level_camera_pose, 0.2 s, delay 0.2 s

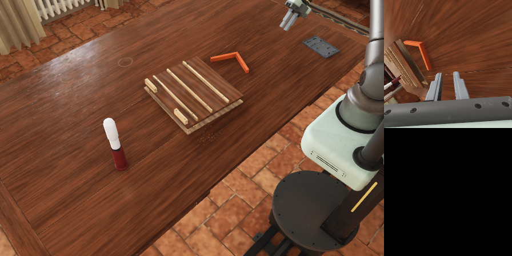R 416 846 1286, -52 75 -41, 77 62 16, 20. Base. Camera 963, 0 77 63, 100 0 0
R604712571448575459577562516020 B500500500

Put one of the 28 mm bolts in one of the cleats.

R614713573446572457583555488017
